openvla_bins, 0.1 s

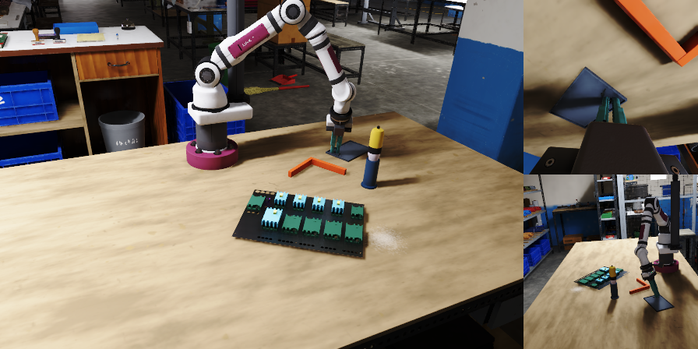R 253 -87 1460, 2 67 74, -99 -8 9, 6. Camera 621, 2 -88 -47

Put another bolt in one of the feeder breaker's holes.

128 126 126 127 126 126 0
